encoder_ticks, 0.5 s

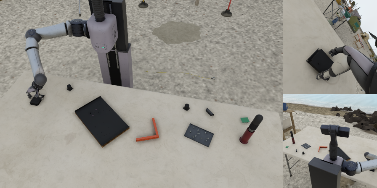R joints 101 58 54 96 63 87 -47, 478 -355 25, -1 0 -100, 1 -100 0, 74, tips 12 -4 105, 20 83 106, 5 83 105, -9 33 56. Torso joints 708. Base. Camera 1229 541 1125, -64 -15 -76, -22 98 -1
3192,2713,2666,3143,2767,3033,1508,74,12,-4,105,20,83,106,5,83,105,-9,33,56,708,0,0,2048

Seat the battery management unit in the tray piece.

3173,2704,2659,3132,2762,3013,1521,69,12,0,105,20,79,106,6,78,105,-9,34,56,707,0,0,2048
